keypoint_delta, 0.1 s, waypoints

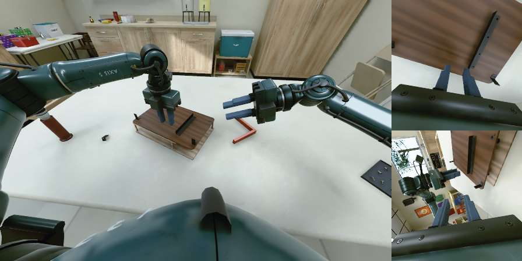R 98 233 317, -93 35 10, 35 94 -3, 32. L -107 318 372, 1 100 1, 92 -1 -39, 28. Base. Head 6 45. Camera 440, 0 71 71, 100 0 0

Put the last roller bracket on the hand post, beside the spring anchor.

R500500500500500500500500500 L442508472500500503496500493 B499501500 E501501
